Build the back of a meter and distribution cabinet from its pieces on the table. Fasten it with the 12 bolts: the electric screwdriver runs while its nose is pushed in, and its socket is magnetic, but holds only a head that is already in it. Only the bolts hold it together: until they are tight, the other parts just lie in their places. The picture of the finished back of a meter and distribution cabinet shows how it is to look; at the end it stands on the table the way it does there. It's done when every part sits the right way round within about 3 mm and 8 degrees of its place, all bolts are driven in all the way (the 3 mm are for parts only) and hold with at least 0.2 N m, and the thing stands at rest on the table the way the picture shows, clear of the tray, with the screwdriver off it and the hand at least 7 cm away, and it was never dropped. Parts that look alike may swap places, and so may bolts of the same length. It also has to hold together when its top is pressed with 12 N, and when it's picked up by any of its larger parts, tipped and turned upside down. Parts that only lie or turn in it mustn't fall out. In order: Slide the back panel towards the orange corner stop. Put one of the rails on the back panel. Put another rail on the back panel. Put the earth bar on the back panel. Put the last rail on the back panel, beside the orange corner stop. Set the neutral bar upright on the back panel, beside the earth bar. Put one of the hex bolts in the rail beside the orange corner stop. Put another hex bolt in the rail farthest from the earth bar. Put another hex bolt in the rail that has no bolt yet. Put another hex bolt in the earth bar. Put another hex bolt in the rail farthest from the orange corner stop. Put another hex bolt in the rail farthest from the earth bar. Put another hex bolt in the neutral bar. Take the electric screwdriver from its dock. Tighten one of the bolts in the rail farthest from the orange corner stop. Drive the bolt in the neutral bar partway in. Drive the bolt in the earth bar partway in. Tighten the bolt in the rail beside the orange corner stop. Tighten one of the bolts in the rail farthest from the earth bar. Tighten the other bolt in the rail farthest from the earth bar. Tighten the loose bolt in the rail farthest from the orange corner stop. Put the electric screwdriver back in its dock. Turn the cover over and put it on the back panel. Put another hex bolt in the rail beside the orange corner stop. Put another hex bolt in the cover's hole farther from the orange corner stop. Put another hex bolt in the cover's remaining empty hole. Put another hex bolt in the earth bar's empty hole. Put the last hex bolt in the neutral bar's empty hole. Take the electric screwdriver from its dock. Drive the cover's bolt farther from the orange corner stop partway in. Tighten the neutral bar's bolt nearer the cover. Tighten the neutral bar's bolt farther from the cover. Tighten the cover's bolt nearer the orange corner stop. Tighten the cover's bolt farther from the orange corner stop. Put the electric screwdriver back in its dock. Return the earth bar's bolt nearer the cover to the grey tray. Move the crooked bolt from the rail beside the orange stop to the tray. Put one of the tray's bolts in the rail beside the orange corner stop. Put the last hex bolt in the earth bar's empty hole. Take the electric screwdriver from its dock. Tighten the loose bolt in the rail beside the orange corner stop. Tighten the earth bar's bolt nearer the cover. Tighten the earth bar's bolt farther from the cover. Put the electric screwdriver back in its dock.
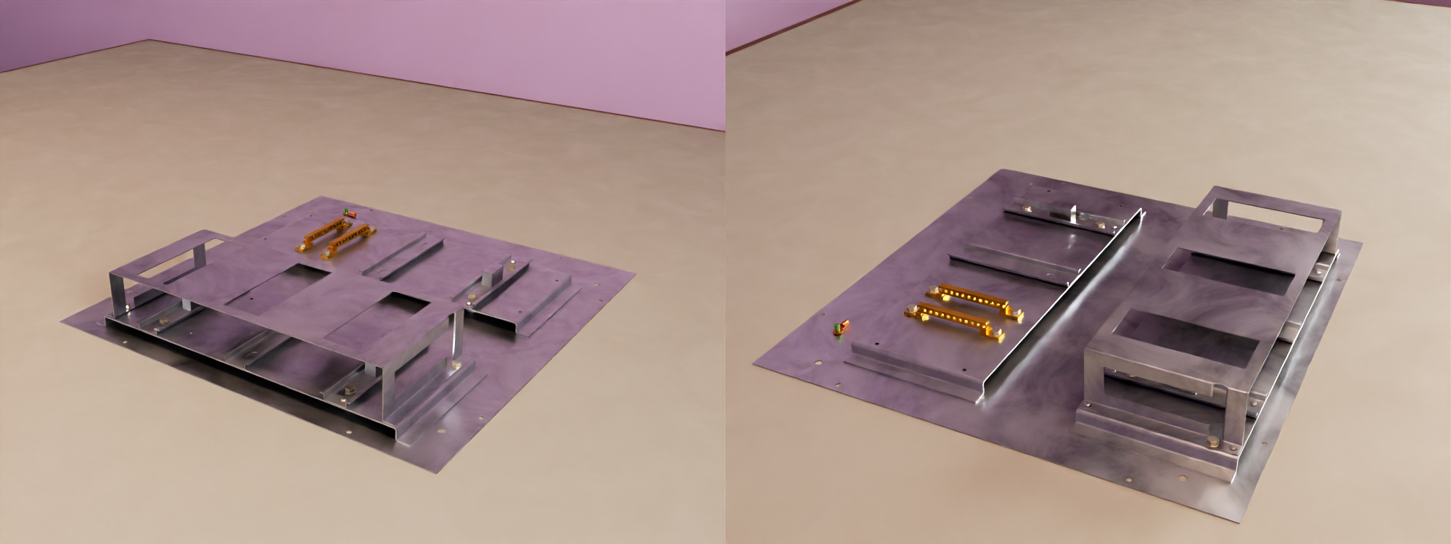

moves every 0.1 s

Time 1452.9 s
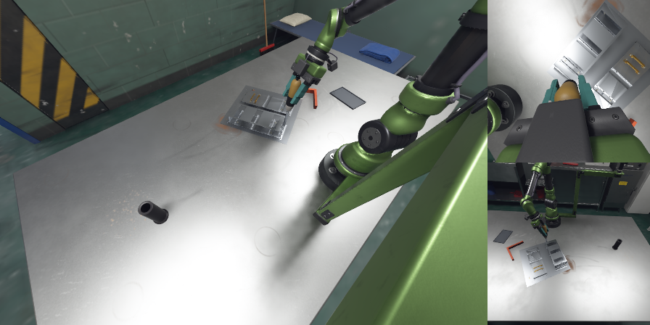C559 R541596377463591481453499588037e587501327

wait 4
R499500500
R499499500
R498499500
hold
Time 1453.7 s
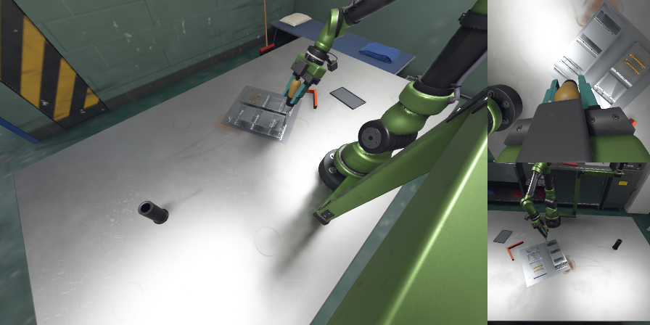C559 R541596377463591482453499588037e587501327

hold
R498500500
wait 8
R498500501
hold
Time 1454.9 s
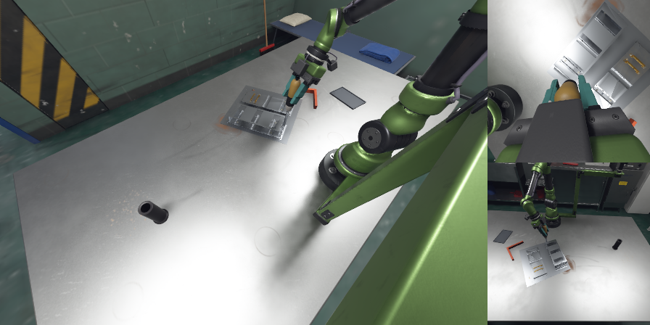C559 R541596377464591482453499588037e587501327

R497500501
hold
hold
hold
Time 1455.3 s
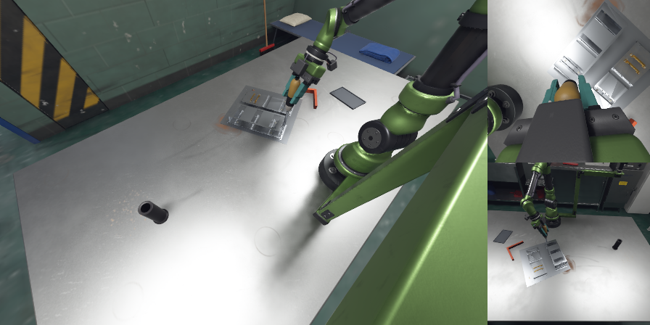C559 R541596377464591481453500588037e587501328

hold
hold
hold
hold
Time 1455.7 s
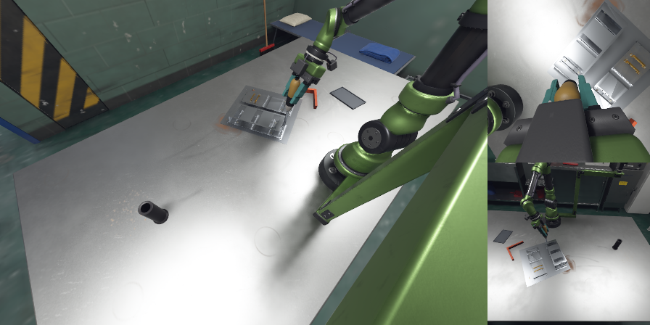C559 R541596377464591481453500588037e587501328

hold
hold
R497499501
hold
hold
hold
R497500501
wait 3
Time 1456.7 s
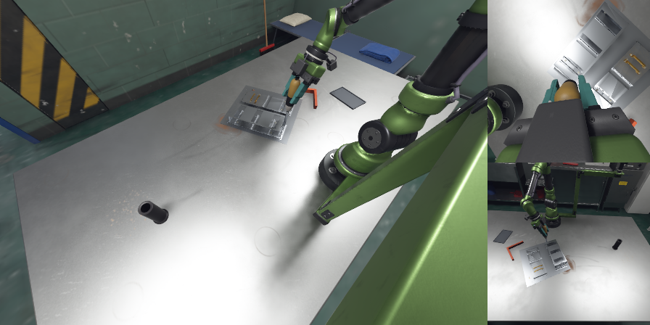C559 R541596377464591481453500588037e587501328

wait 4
R497499501
hold
R496499501
hold
hold
